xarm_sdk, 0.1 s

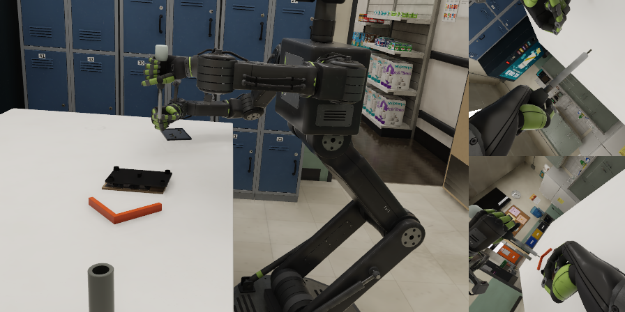R 431 -194 138, -29 96 -1, 96 29 0, 0, tips 17 43 105, 19 52 107, 7 44 65, -10 42 58, -22 41 53. L 530 -95 288, 91 41 -6, -39 90 18, 0, tips 36 -65 102, 20 -37 69, 5 -35 69, -9 -31 67, -21 -29 65. Base. Camera 553 1269 507, -22 -92 -31, -98 21 7
right.set_servo_cartesian([431.2, -193.8, 138.2, 177.9, -89.3, 108.8])
right.set_gripper_position(0)
right.move_thumb(16.7, 43.0, 105.4)
right.move_index(19.3, 51.6, 107.3)
right.move_middle(6.7, 43.9, 65.0)
right.move_ring(-10.1, 42.3, 58.0)
right.move_little(-21.9, 41.3, 52.7)
left.set_servo_cartesian([529.6, -95.2, 287.6, 107.8, 79.0, 131.5])
left.set_gripper_position(0)
left.move_thumb(35.8, -65.1, 102.1)
left.move_index(20.0, -36.8, 69.0)
left.move_middle(5.2, -35.4, 69.3)
left.move_ring(-8.7, -30.7, 66.5)
left.move_little(-20.9, -29.0, 65.2)
base.move(0.0, 0.0, 0.0)

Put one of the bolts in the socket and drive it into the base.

right.set_servo_cartesian([424.7, -220.4, 134.5, 177.8, -77.0, 110.4])
right.move_thumb(19.7, 59.0, 94.4)
right.move_index(22.4, 36.6, 96.3)
right.move_middle(5.7, 43.9, 65.0)
right.move_ring(-10.2, 42.4, 57.5)
right.move_little(-21.7, 41.5, 51.9)
left.set_servo_cartesian([556.6, -63.2, 277.3, 110.2, 79.1, 134.8])
left.move_thumb(33.8, -70.6, 98.9)
left.move_index(21.7, -45.8, 56.1)
left.move_middle(4.7, -42.5, 56.3)
left.move_ring(-9.1, -41.6, 48.5)
left.move_little(-22.9, -40.0, 45.2)
base.move(0.0, -0.1, 0.0)
